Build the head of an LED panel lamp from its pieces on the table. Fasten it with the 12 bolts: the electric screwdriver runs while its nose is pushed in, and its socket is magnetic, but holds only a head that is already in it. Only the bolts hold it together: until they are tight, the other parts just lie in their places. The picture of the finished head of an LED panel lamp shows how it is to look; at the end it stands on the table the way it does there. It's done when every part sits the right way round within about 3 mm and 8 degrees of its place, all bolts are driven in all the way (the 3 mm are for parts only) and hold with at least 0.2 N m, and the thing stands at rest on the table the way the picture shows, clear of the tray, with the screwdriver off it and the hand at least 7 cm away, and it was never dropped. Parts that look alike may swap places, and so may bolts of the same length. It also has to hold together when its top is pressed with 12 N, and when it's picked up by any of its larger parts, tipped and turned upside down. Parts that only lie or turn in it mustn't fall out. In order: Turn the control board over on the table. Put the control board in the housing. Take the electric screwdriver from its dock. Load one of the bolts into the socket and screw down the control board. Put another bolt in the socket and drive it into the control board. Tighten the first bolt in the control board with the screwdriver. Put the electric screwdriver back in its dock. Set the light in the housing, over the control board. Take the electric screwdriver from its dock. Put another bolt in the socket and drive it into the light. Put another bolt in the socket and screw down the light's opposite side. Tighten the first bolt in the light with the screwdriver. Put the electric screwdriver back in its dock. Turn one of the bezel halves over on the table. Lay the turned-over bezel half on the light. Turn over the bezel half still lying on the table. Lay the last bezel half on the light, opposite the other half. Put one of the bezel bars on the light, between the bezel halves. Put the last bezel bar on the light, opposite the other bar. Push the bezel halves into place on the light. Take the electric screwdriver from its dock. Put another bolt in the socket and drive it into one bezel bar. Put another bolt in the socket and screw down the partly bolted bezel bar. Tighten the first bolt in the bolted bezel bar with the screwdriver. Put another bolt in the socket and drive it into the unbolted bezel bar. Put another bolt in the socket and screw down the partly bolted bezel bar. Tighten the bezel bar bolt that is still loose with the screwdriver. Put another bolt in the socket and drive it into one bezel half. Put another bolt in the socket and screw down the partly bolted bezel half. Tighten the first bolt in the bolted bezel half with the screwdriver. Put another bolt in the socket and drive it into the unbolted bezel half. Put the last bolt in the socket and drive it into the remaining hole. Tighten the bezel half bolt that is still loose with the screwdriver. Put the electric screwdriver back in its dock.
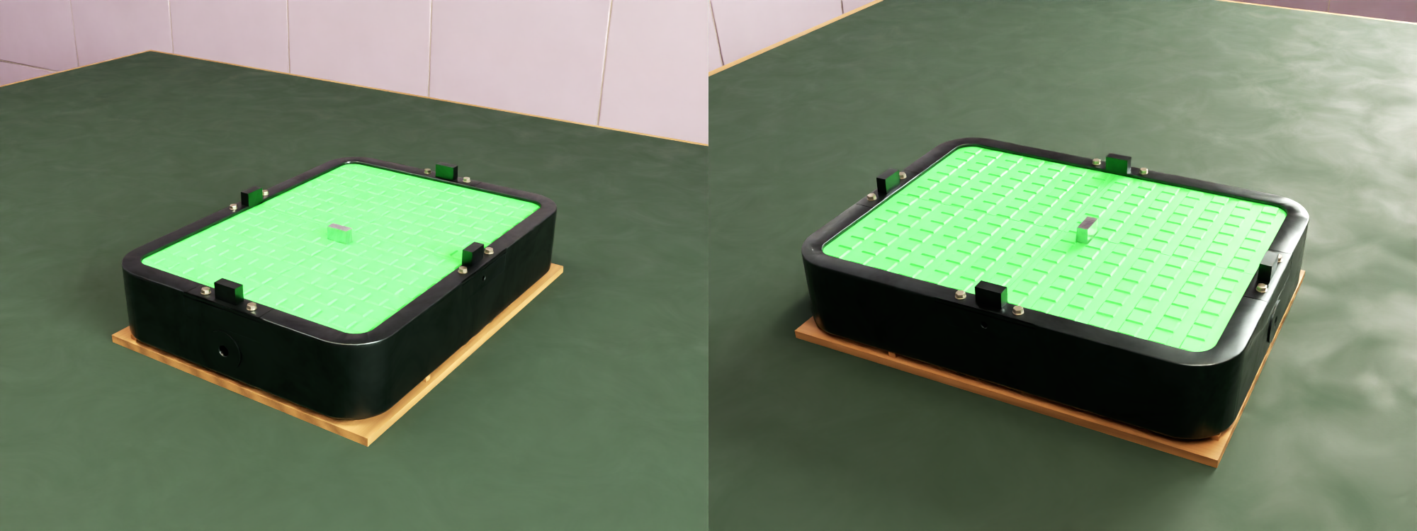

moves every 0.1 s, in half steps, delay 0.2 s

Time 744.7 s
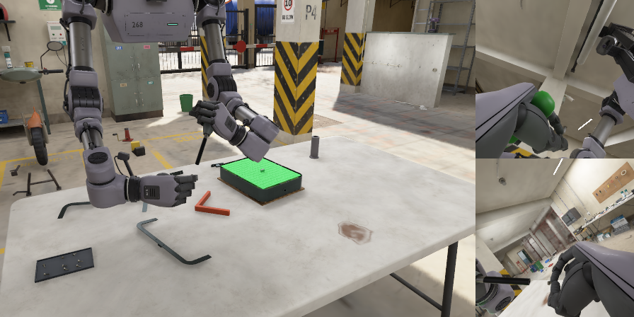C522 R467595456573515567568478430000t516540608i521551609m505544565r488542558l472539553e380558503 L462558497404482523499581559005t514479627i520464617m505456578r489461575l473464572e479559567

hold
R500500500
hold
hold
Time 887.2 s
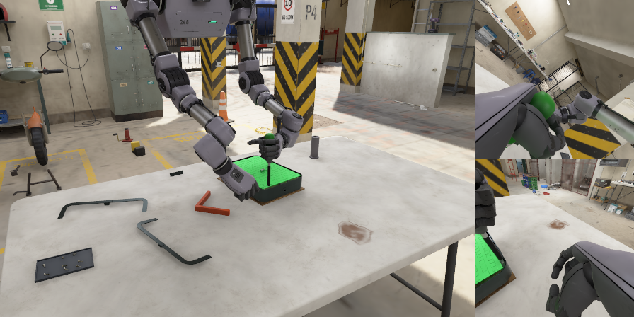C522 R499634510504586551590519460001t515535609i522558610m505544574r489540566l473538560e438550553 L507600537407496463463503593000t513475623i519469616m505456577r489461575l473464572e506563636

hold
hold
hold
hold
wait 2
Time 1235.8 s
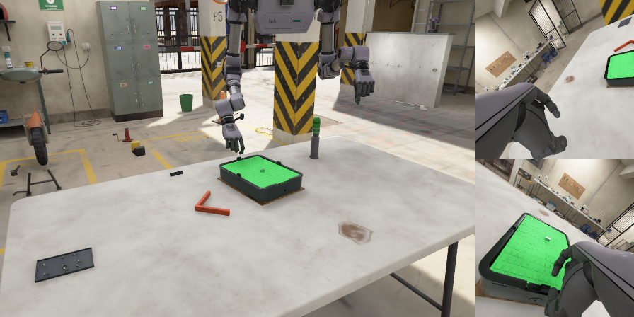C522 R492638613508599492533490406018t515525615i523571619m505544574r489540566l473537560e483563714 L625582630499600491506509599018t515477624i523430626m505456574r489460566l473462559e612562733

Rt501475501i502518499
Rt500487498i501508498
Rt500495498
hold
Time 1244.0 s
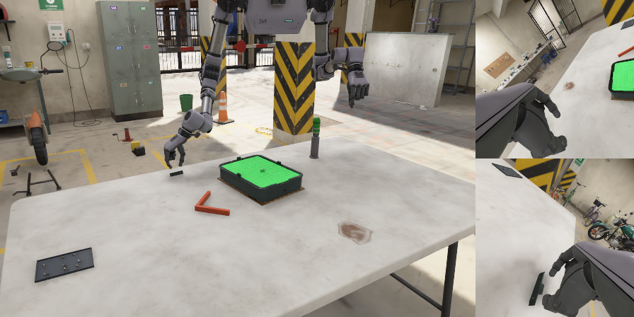C522 R420650611501600500410501457018t515523624i522569625m505544574r489540566l473538560e457561690 L613582612499600491506509599018t515477624i523430626m505456574r489460566l473462559e600562715

R494526501500502500500
R496524499
R501514494
R506506493
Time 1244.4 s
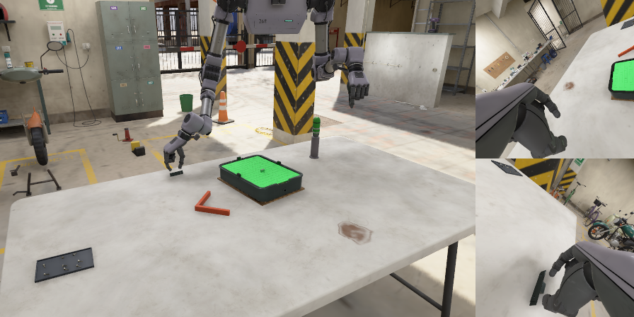C522 R419655611501600500409501458018t515523624i522569625m505544574r489540566l473538560e458561687 L613582612500600491506509599018t515477624i523430626m505456574r489460566l473462559e600562715

R507502489
R507500489
R506500491
R506500493
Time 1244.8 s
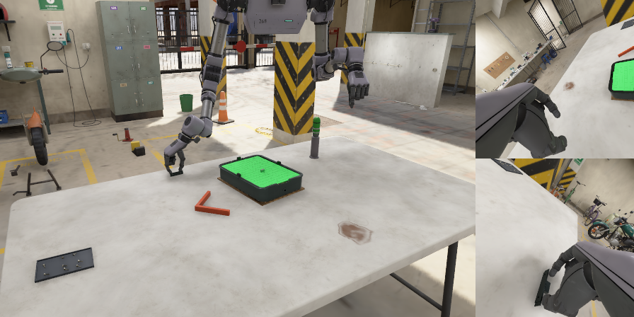C522 R420656609501600500409501458018t515523624i522569625m505544574r489540566l473538560e459561684 L613582612500600491506509599018t515477624i523430626m505456574r489460566l473462559e600562715

R506500493
R506498491
R506498493
R504492493
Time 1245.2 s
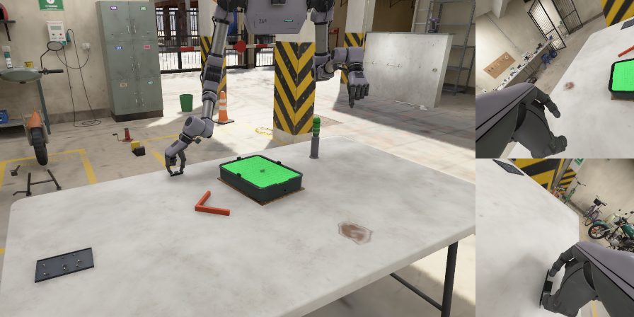C522 R422656607501600500409501458018t515523624i522569625m505544574r489540566l473538560e460561683 L613582612499600491506509599018t515477624i523430626m505456574r489460566l473462559e600562715

R501482496
R499478498
R498478500
R500484500
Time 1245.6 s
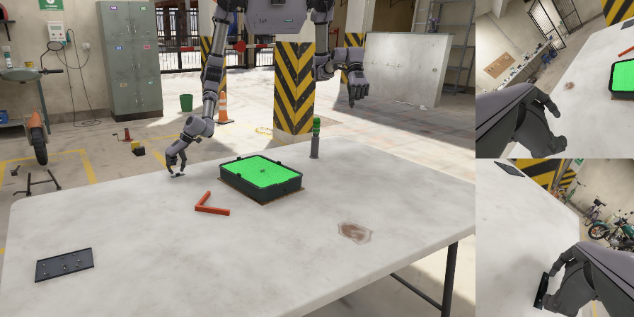C522 R423653606501600500409501458018t515523624i522569625m505544574r489540566l473538560e460561684 L613582612499600491506509599018t515477624i523430626m505456574r489460566l473462559e600562715

hold
R500498500
hold
hold
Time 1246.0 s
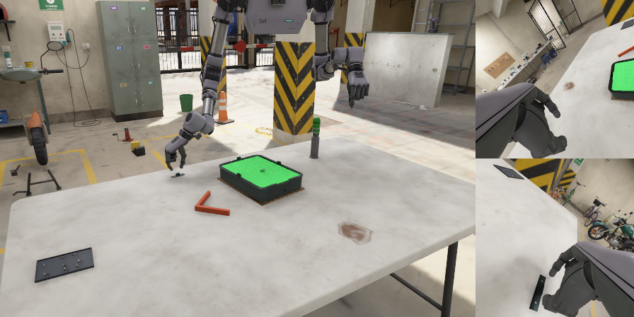C522 R422651606501600500409501458018t515523624i522569625m505544574r489540566l473538560e459561686 L613582612499600491506509599018t515477624i523430626m505456574r489460566l473462559e600562715

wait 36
Lt500505501i500494501
Lt500516502i502482502
Lt500524501i502475501
Lt500528498i502477499
Lt501520497i502483497
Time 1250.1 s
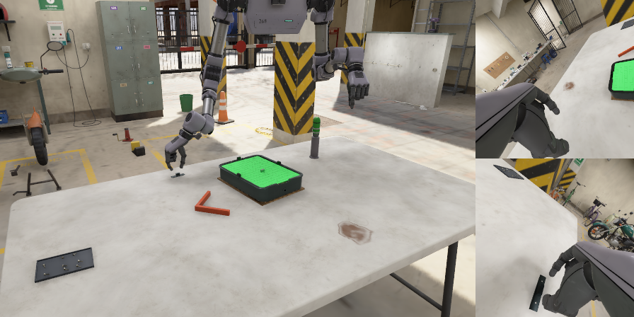C522 R422651606501600500409501458018t515523624i522569625m505544574r489540566l473538560e459561686 L613582612499600491506509599043t515492626i524412628m505456574r489460566l473462559e600562715

hold
Lt500504499
hold
hold
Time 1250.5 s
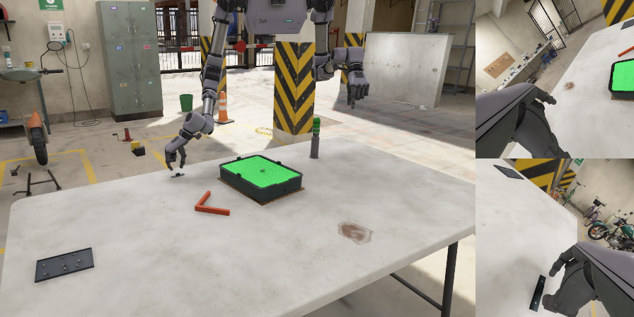C522 R422651606501600500409501458018t515523624i522569625m505544574r489540566l473538560e459561686 L613582612499600491506509599071t515512623i526395625m505456574r489460566l473462559e600562715

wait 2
R502498500 L500502500t500498501i500502501
R506494499500496500500 L501506502500498500500t500495501i499506501
R513486499500490500500 L503510503500494500500t500492501i499508501
R523472497498484501500 L507518506502488500500t500489501i499509500
R534458496498476501500 L510528509502482500500t500489501i499509499
R545448494498468500500 L511538513502478500500t500492500i499510494
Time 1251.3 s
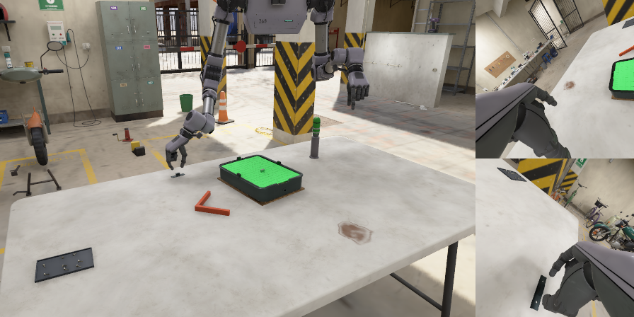C522 R424649606501600500412500453018t515523624i522569625m505544574r489540566l473538560e459561690 L613583612500600491503509600062t515506624i525403626m505456574r489460566l473462559e599562716

R549442493498464500500 L511544513502476500500i499510490
R549440491498464501500 L511544513502476500500t500499496i500509487
R552438490498464501500 L513542513502476500500t500495492i500509490
R551438492498462500500 L513544515502474500500t500492488i499509494
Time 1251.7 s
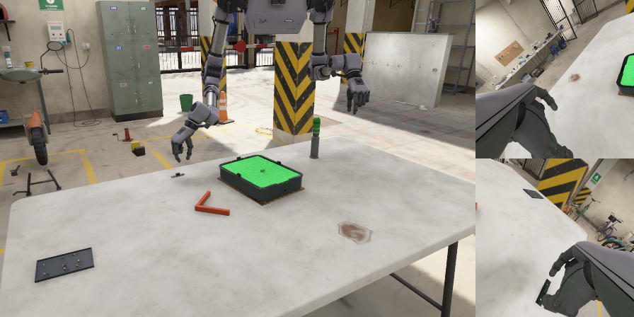C522 R434637605500600498425499434018t515523624i522569625m505544574r489540566l473538560e459560699 L616591615500600493486507599044t515496624i524418618m505456574r489460566l473462559e594561719

R551438494498462500500 L513546515502474500500t500491487i499509498
R551438494498462500500 L513546513502474500500t500491491i500503499
R553438492498462500500 L514546512502474499500t500490496i500503500
R551436492498462500500 L514546512502474499500t500498501
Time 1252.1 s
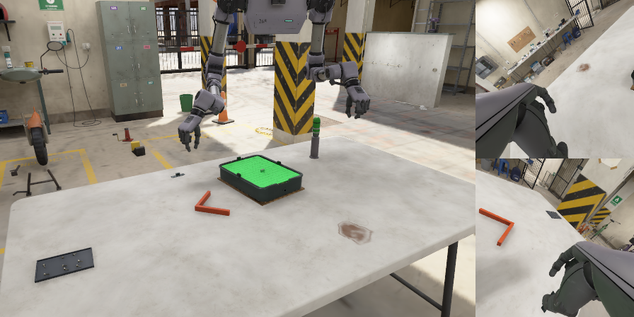C522 R445624603500600496446497416018t515523624i522569625m505544574r489540566l473538560e460559706 L618601618500600495468505595028t516486611i523430610m505456574r489460566l473462559e590561722

R551434492498462500500 L511546513502474500500t500496499i499508498m500500498r500500498l500500499
R552436490498462500500 L513544513502474500500t501491497i499512495m500500497r500500497l500500497
R554438489498462500500 L514544512502474500500t501485495i499514494m500500497r500500497
R552438488498464501500 L514544512502476500500t500503501i501494503m500501500r500500499l500500499
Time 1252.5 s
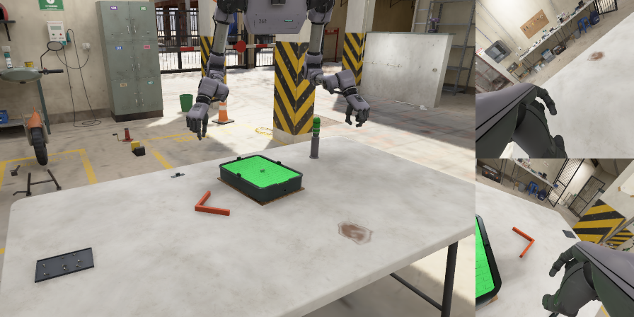C522 R456610601500600495471495404018t515523624i522569625m505544574r489540566l473538560e462559708 L621611621500600496450503587018t516479609i523435608m505456573r489460565l473462559e588561722

R552438490498464500500 L515544514502476500500t499505502i501491505m500500503r500500503l500500503
R554436490498462500500 L515544516502474500500t500503502
R552436490498462500500 L513544513502474500500t500500501i500500501
R550440489498464500500 L514542512502476499500t500497500i500501500
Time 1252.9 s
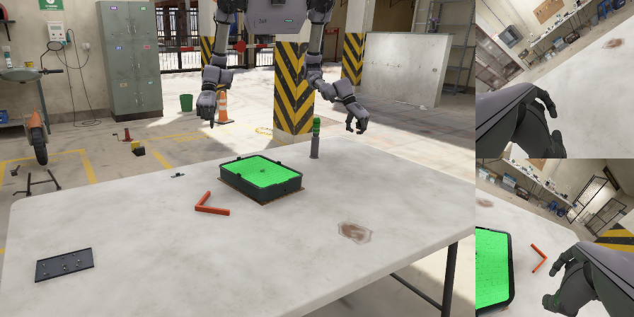C522 R467596598501600493498493400018t515523624i522569625m505544574r489540566l473538560e465560706 L625620624500600498435502576015t516476608i523434609m505457573r489460565l473462559e588561721

R544448490500468500500 L514536512502480499500t500497499i500503499r500500499l500500499
R535460492500474500500 L508528508502484500500t500498500i500500499r500500499l500501500
R524472494500482500500 L507520506500488500500r500499500l500501500
R509486496 L503510505500494500500i500499500r500500501l500500501
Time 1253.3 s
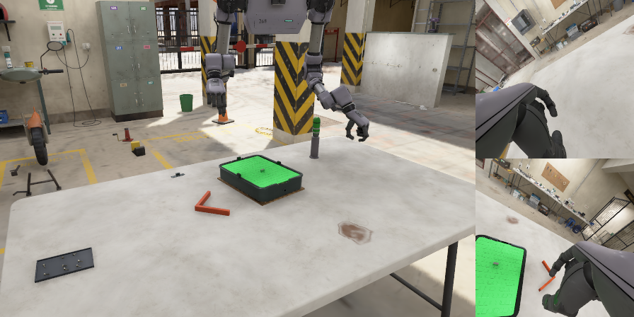C522 R477584596502600492523491403018t515523624i522569625m505544574r489540566l473538560e469562700 L627629626500600500424500565011t516472608i522436609m505456574r489460566l473462559e588562719

R502496500500498498500 Li500500501l500499500
R500500500
hold
hold
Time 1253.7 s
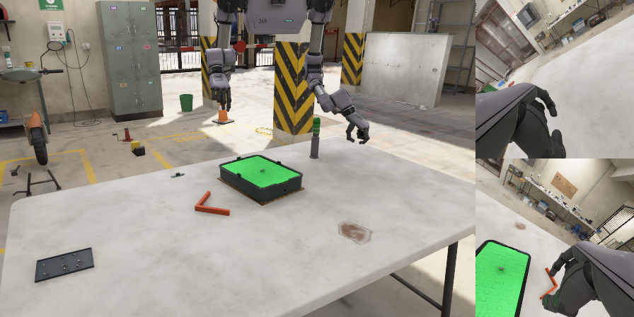C522 R479582596503600492529491405018t515523624i522569625m505544574r489540566l473538560e469562699 L628631627500600500421500561012t516472609i523435610m505456574r489460566l473462560e588562718

hold
hold
B500497500
B500492500
B500486500
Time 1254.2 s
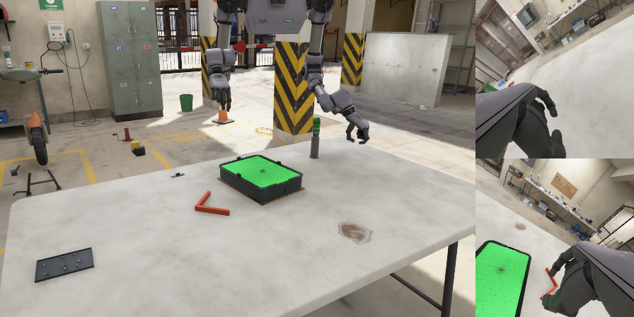C522 R479582596503600492529491405018t515523624i522569625m505544574r489540566l473538560e468562698 L628630627500600500421500562011t516472609i523435610m505456574r489460566l473462560e588562718

B500480500
B499474500
B499469499
B500463499
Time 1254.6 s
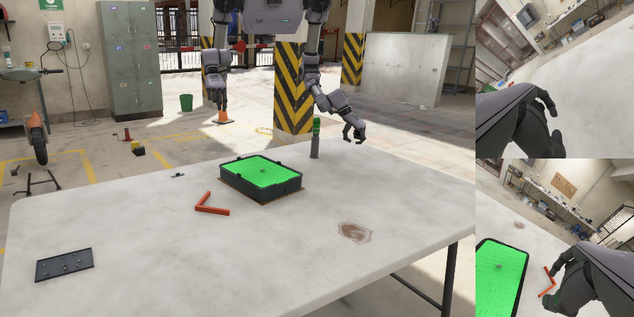C522 R473582595503600492529491405018t515523624i522569625m505544574r489540566l473538560e461562698 L621630626500600500421500562011t516472609i523435610m505456574r489460566l473462560e580562718

B500458500
L497500497 B499453500
B499448500
B499444499
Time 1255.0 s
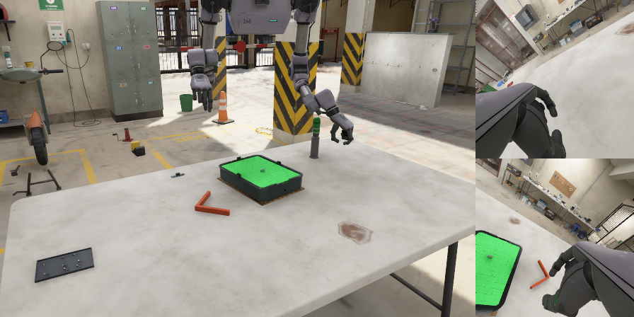C522 R456582593503600492528491405018t515523624i522569625m505544574r489540566l473538560e443562696 L605630624500600500421500562011t516472609i523435610m505456574r489460566l473462560e562562716

B500440499
B500438499
B499435500
B499431500
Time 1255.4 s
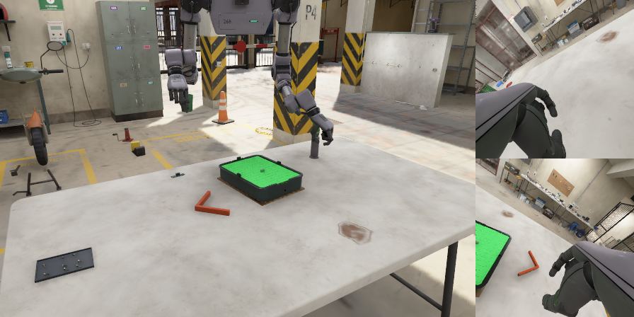C522 R432582591503600492528491404018t515523624i522569625m505544574r489540566l473538560e418562693 L580631621500600500421500562011t516472609i523435610m505456574r489460566l473462560e537562713

B499429499
B499426499
B499425499
B499426499
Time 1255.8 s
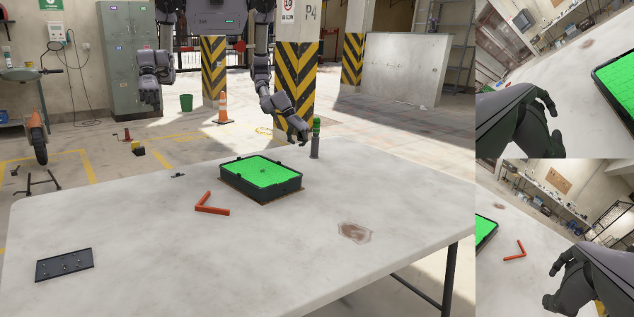C522 R402582588503600492528491404018t515523624i522569625m505544574r489540566l473538560e388562691 L551630618500600500422500562011t516472609i523435610m505456574r489460566l473462560e507562710

B499424499
B499425499
B499426500
B499426500
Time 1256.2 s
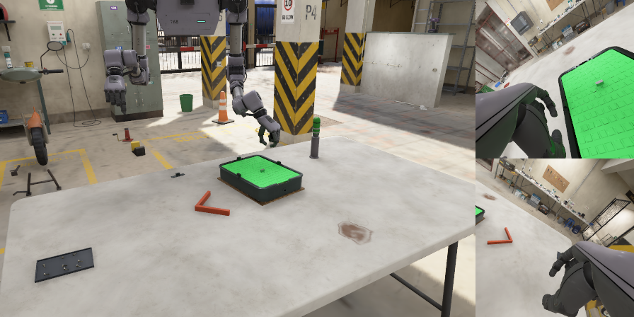C522 R369581585503600492528491404018t515523624i522569625m505544574r489540566l473538560e356562688 L518631615500600500422500562011t516472609i522435610m505456574r489460566l473462560e475562707

B499426499
B499430499
B499432499
B500435500
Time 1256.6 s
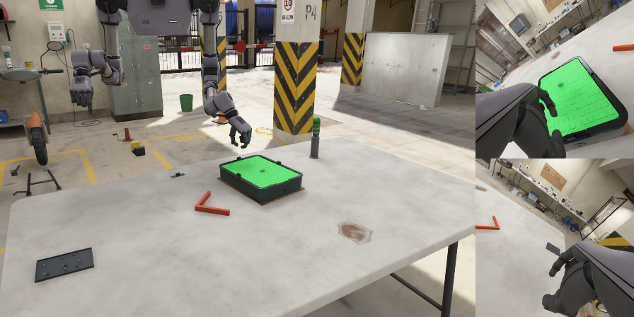C522 R338581583503600492528491404018t515523624i522569625m505544574r489540566l473538560e325562685 L487631612500600500422500562011t516472609i523435610m505456574r489460566l473462560e444562704

B500438499
B499442499
B499445499
B499450500
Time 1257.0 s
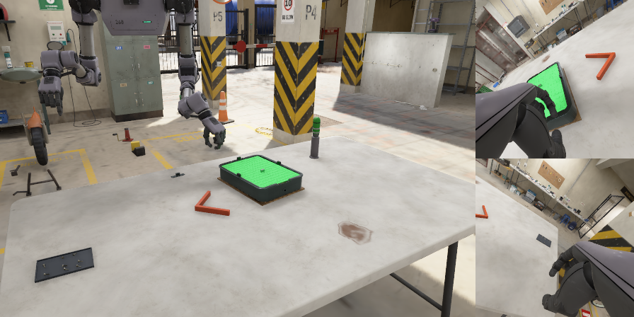C522 R311582580503600492527491404018t515523624i522569625m505544574r489540566l473538560e298562683 L460630609500600500422500562011t516472609i522435610m505456574r489460566l473462560e418562701

B500454500
B500459500
B500465500
B499471500
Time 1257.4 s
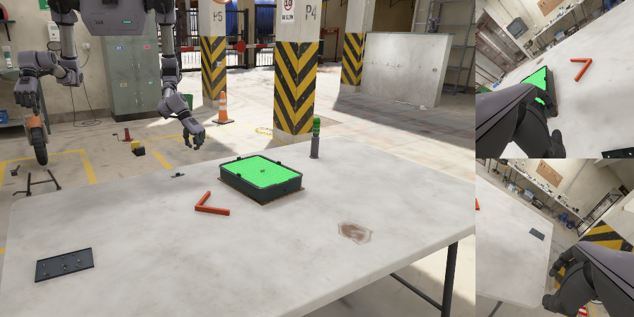C522 R290582578503600492527491404018t515523624i522569625m505544574r489540566l473538560e279562681 L439631607500600500422500563011t516472609i522435610m505456574r489460566l473462560e398562699

B499476499
B500482499
R500500500 B500488500
B500494500
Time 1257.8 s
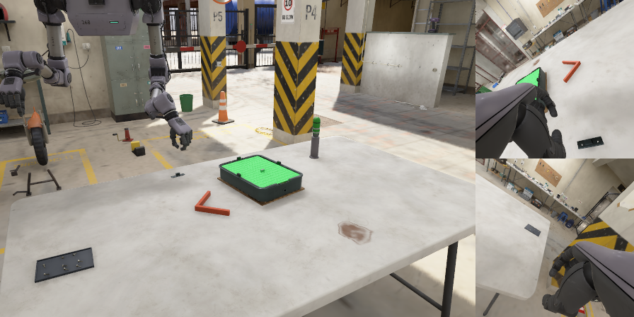C522 R278582577503600492527491404018t515523624i522569625m505544574r489540566l473538560e268562680 L427630606500600500422500563011t516472609i523435610m505456574r489460566l473462560e388562698

hold
hold
hold
hold
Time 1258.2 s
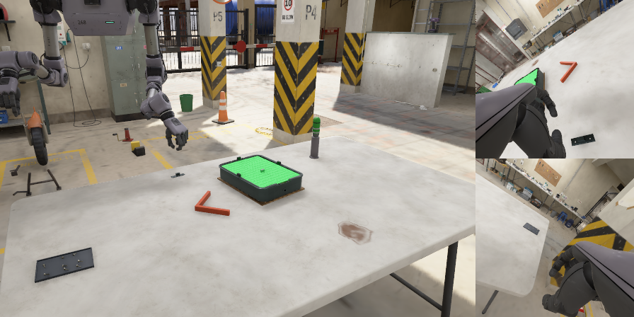C522 R275582577503600492527491404018t515523624i522569625m505544574r489540566l473538560e266562680 L424630606500600500422500563011t516472609i523435610m505456574r489460566l473462560e386562698

hold
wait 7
L500502500
L500512500
L500526500
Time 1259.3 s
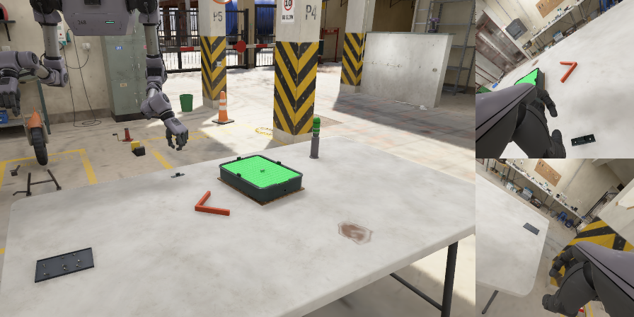C522 R276582577503600492527491404018t515523624i522569625m505544574r489540566l473538560e267562680 L425630606500600500422500563011t516472609i522435610m505456574r489460566l473462560e386562698

L499546498
L499566498500498500500
L499578498
L500580500
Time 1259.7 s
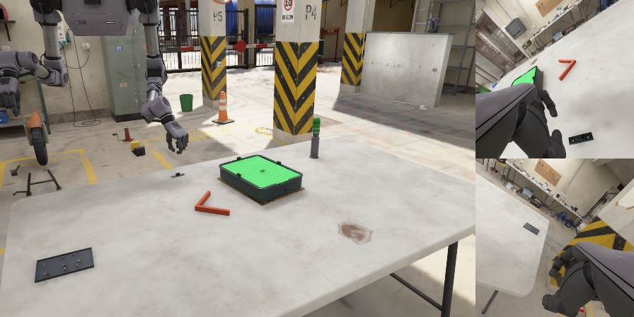C522 R276582577503600492527491404018t515523624i522569625m505544574r489540566l473538560e267562680 L424638606500600500422500563011t516472609i522435610m505456574r489460566l473462560e387562695

L498566500
L498550500
L498526500
hold
